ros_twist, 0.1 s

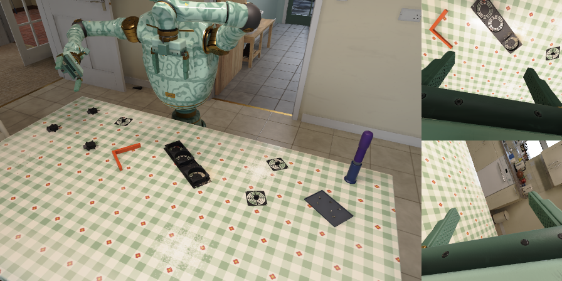R 523 -256 330, 80 57 -21, 34 -14 93, 110. L 463 215 416, 0 0 -100, 0 100 0, 110. Base. Camera 1301 755 821, -74 -34 -58, -42 91 1

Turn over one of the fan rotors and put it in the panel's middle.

right_twist: {linear: {x: -0.131, y: -0.251, z: -0.309}, angular: {x: 0.62, y: 1.76, z: -1.42}}
right_gripper: {position: 0.110}
left_twist: {linear: {x: 0.000, y: 0.000, z: 0.000}, angular: {x: 0.00, y: 0.00, z: 0.00}}
left_gripper: {position: 0.110}
cmd_vel: {linear: {x: 0.000, y: 0.000}, angular: {z: 0.00}}
